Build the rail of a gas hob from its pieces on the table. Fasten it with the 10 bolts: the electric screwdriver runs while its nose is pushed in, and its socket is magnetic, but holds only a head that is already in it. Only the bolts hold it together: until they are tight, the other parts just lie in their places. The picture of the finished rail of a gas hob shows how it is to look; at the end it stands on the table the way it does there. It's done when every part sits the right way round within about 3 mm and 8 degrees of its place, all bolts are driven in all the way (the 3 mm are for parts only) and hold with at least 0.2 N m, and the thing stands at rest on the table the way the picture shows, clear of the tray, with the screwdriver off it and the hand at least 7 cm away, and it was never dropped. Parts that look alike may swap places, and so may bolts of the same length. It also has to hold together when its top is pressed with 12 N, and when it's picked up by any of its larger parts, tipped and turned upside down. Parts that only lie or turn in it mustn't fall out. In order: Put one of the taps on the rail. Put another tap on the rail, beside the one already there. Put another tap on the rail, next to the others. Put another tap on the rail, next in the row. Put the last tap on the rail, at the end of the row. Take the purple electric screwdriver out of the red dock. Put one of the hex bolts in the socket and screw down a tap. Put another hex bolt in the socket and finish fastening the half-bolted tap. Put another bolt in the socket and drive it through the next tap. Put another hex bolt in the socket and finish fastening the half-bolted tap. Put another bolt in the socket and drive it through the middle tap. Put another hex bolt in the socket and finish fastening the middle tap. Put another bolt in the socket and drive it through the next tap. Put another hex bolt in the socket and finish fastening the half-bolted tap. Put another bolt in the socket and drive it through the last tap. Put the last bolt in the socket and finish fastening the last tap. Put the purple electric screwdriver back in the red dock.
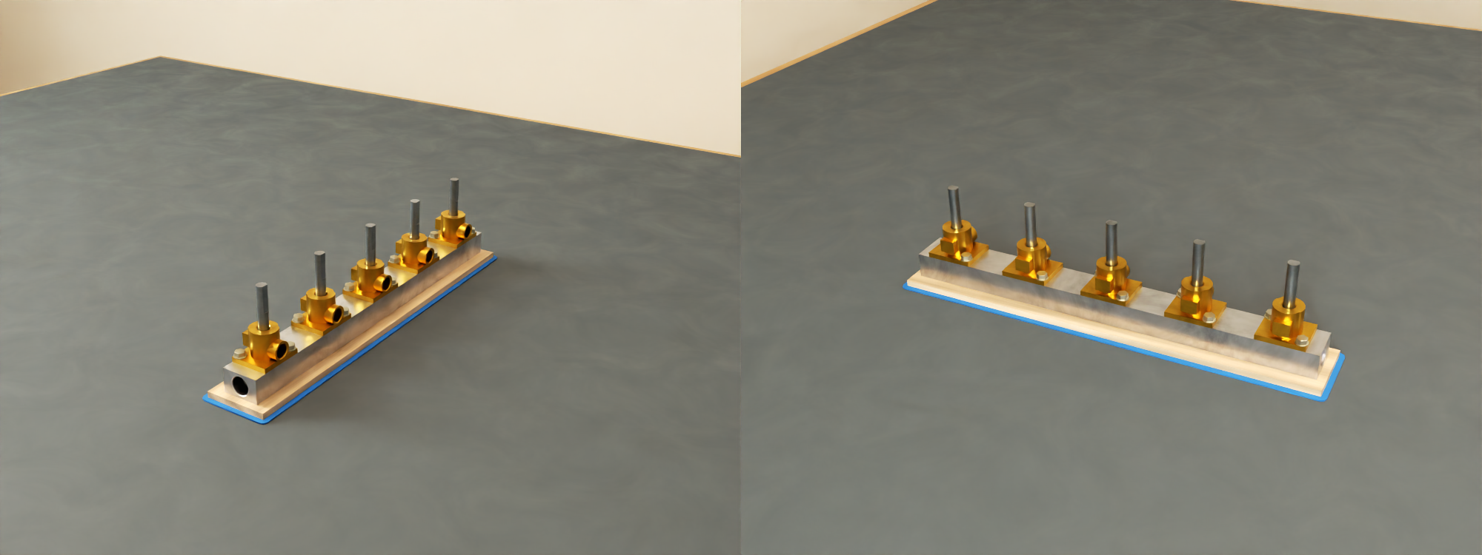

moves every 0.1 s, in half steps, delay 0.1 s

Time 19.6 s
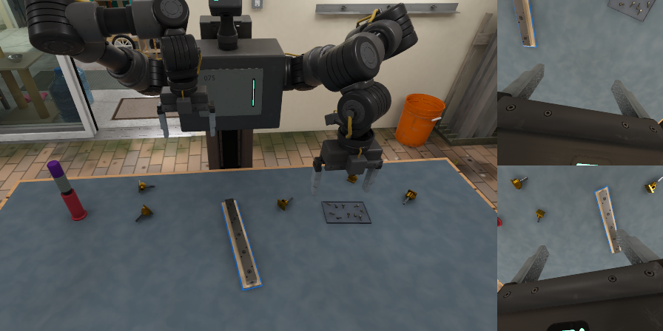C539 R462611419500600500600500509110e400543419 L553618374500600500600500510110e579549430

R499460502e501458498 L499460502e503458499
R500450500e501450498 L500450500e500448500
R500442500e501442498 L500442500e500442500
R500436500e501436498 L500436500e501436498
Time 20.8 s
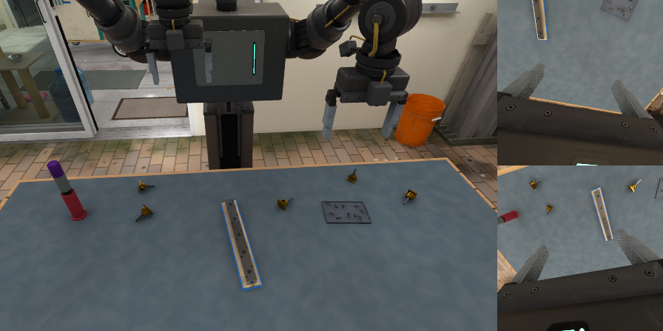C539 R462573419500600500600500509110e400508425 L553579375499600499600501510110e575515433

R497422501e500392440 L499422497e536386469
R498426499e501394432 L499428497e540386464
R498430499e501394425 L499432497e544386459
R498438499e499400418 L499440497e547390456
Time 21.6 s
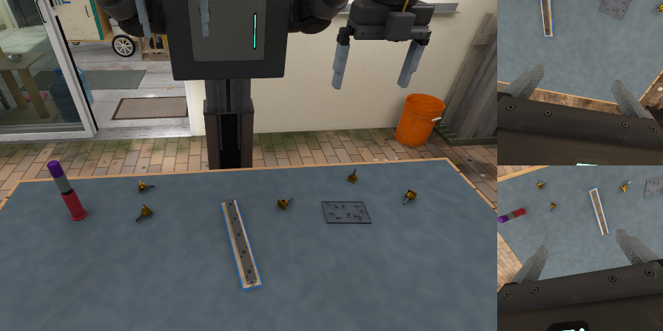C539 R462548419501600501600499509110e400484429 L553554375499600498600501510110e573491436

R498480499e499444420 L497482497e547434456
Re500458427 Le543448461
Re500468438 Le538460468
Re500474451 Le532468474
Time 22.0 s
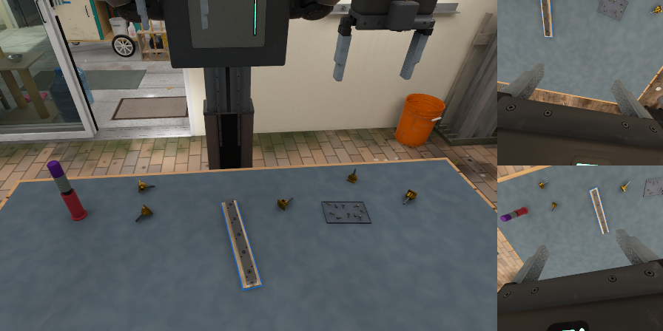C539 R462545419500600500600500509110e400479425 L553552375500600499600500510110e575485433

Re498480465 Le522478481
L500500500
hold
hold
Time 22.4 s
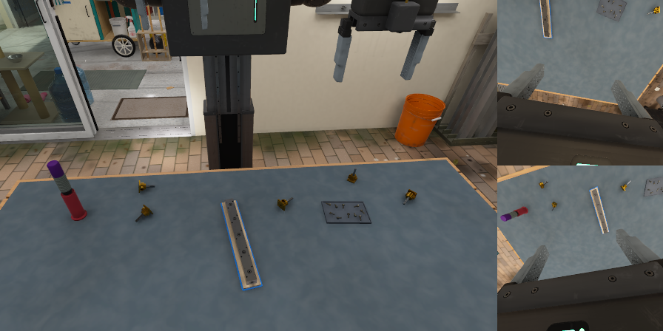C539 R462545419500600500600500509110e400476419 L553552374500600500600500510110e579482430

hold
hold
hold
hold
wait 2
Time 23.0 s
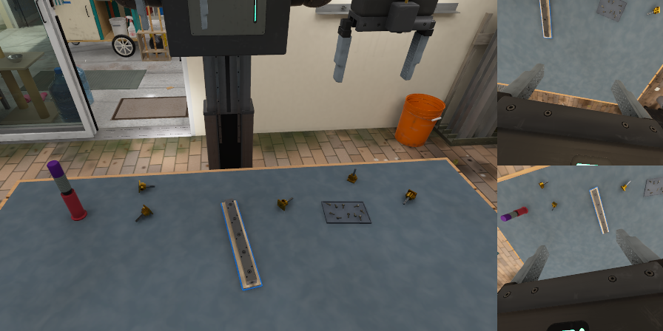C539 R461545419500600500600500509110e400476419 L553552374500600500600500510110e579482430

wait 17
R498508499500506500460e497498503 L497504503500506500460
R496520494500516500460e492498505 L490512509500516500460e503490508
R490538487500532500460e487498506 L481526521500532500460
R484558481500550500460e484498507 L473540532500550500460
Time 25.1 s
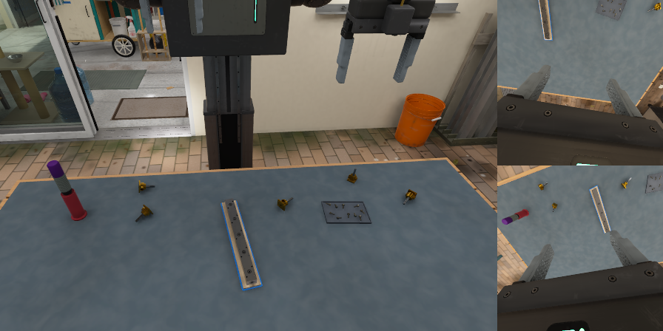C539 R461548418500600500600500499077e398475420 L551554376501600500600499499077e579481431

R477574476500564500469e484498507 L466552538500562500460
R476582474500572500500e487510495 L461558541500570500463
R475586475500576500500 L457560544500574500500
R473590477498576499500 L457560545502576501500
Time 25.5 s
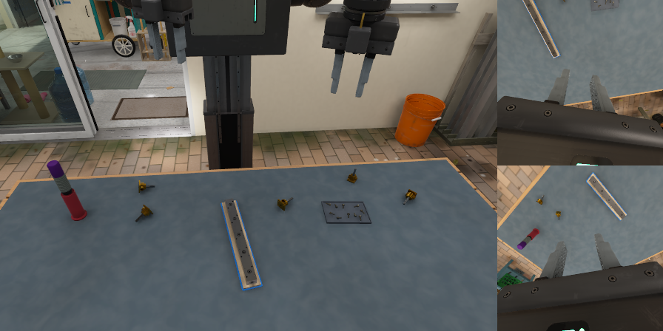C539 R456564413499600500589501454046e396478418 L544565384501600500589499454026e583483431

R472592478498576499500e485558462 L459560544501576503500
R473590481498576499500 L460562542499574502500
R473590485500576500500 L459562544500574500500
R473590487500576500500 L459562546500576500500
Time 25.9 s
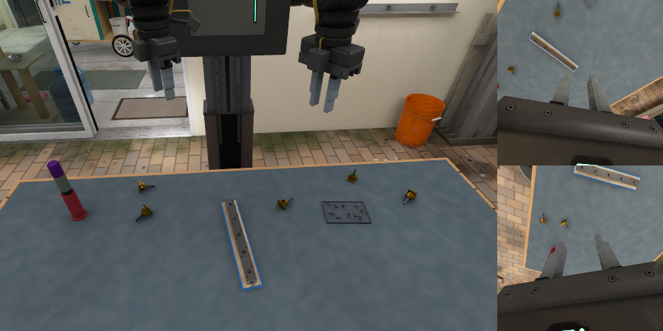C539 R452580410499600500559500419046e394487412 L537576391500600500560499420026e583486429

R470590488500576500500 L459562546502576501500
R469590490498578499500e483564476 L457562545500576500500
R469588492498578499500 L457562544500574500500e471522476
R468588494498578499500 L459562546500574500500
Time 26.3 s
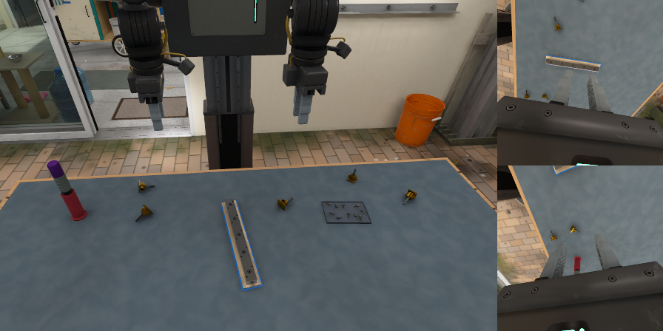C539 R446598407499600500510500401046e391501406 L528588400501600500512500401026e580491424

R469588497500576500500 L460560547500574500500
R468590499500576500500e473586485 L460562547502576501500
R468588500500574500500 L462560543501574503500
R467588502498576499500 L460562542499574502500e452534475
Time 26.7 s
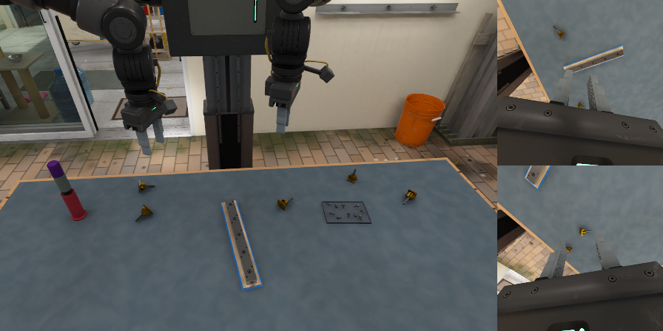C539 R440616407500600501458500409046e387516403 L520601409501600500461500408026e572497419

R467588507498576499500 L459562544500574500500
R466588510500576500500 L459562546500576500500
R463588512500576500500 L460560549500576500500
R465588512499576502500e474568511 L460562547500574500500
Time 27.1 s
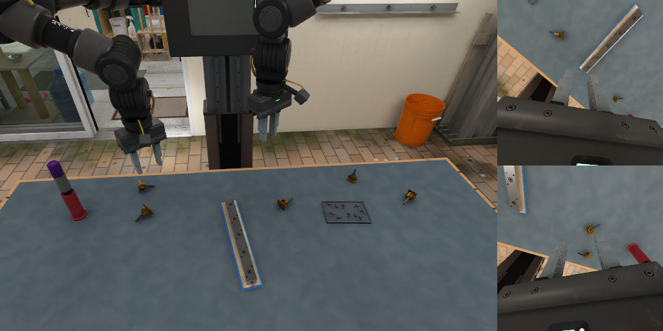C539 R433634408500600501419500442046e381531403 L512613418500600500420500439026e562505414

R464588516499576502500 L459562544500574500500
R465590519498576499500 L457562544499576502500
R464592520498576499500 L459564546499576502500e432556493
R464588522498576499500e471570525 L457560545500576500500
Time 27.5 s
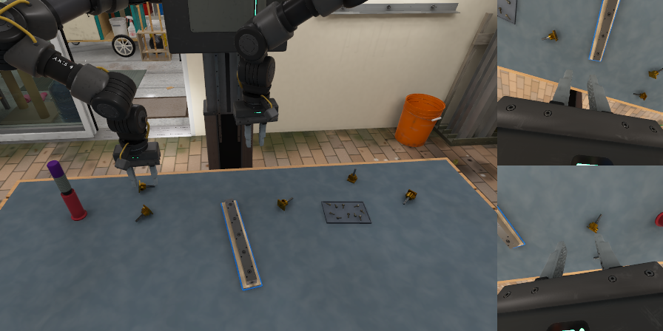C539 R426651411500600501400500490046e376546406 L504626427500600500401500487026e549515409

R463586524500574500500 L459560546500576500500e439566498
R465580523500570500500 L459558544500574500500e456588496
R471572521500562500500 L461560545500574500500e467602498
R475562520500552500500 L461562545500574500500e471614504
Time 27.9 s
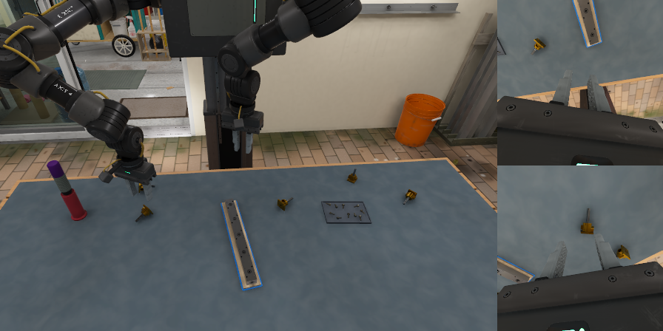C539 R419668416500600501408499539046e371559412 L496638436501600500407501537026e537529409

R481546516498540499500 L461560545499576502500e468606511
R487532512498528499500 L459560544499576502500e463598518
R490522509500518500500 L460564547500576500500e456590524
L459562546500576500500e459586529
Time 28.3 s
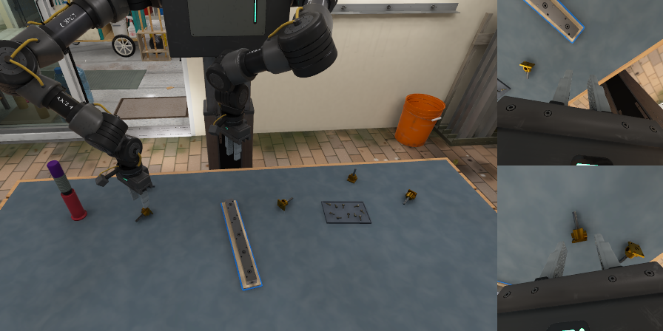C539 R415677419500600500421500562046e368567417 L488650445500600500438500579026e530550410

L463560541500572500500e462578532
R502500501 L463558539499568502500e470578533
L467548536499562502500e473568532
L473542530500552500500
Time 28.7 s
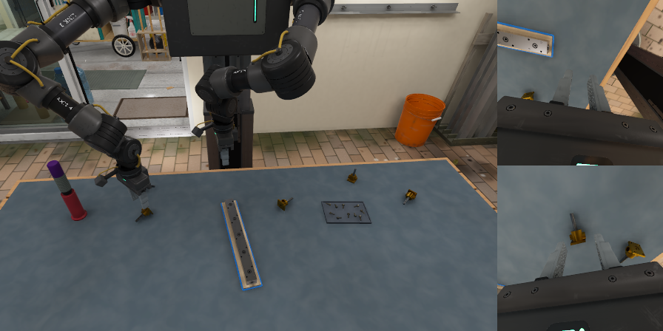C539 R415678419500600501422499563046e367567417 L480662453500600500482500598026e523566416

L481532523500540500500
L485522516499528502500e487524517
L489514511499518502500
hold
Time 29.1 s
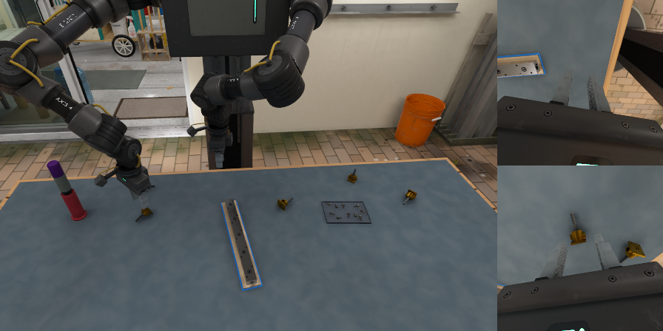C539 R415678419500600501422500563046e367567417 L476668457500600500508500600026e518573421

hold
hold
hold
hold
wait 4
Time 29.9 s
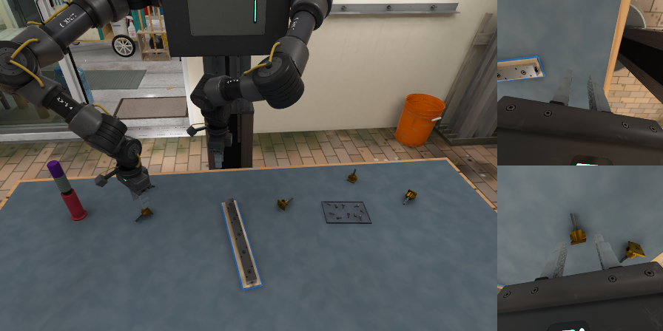C539 R415678419500600501422499563046e367567417 L476668457500600500510500600026e518574421

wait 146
R502504501
R506514502500498500500
R510526502500496500500
R512536502500494500500
R510542502
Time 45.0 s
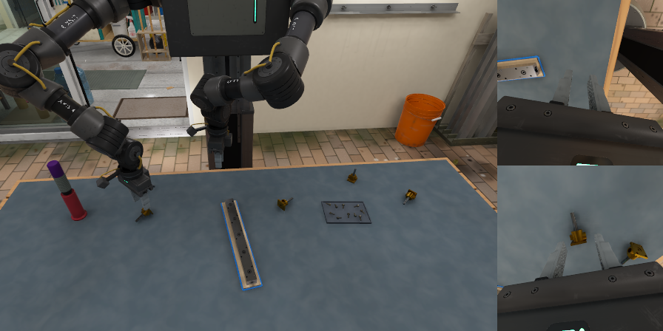C539 R416680419500600501422499562046e369569417 L476668457500600500510500600026e518574421

R504542501
R502536501
R500528500
R500518500
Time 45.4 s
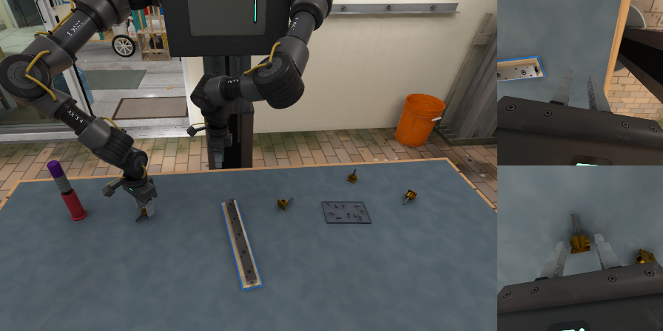C539 R417688419500600501420499561046e372575418 L476668457500600500510500600026e518574421

hold
hold
R502500501498500499460
R500500500498500499460
